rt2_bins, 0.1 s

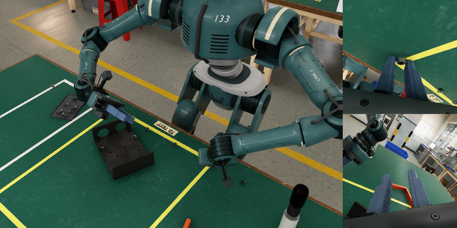R 464 -38 205, 9 100 0, 70 -6 71, 26. L 314 185 22, -38 -32 -87, 64 -77 0, 16. Base. Camera 964 536 867, -59 -47 -65, -62 79 -1

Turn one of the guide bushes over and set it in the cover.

0 128 128 128 128 128 128 194 130 126 136 125 129 133 255 128 128 128
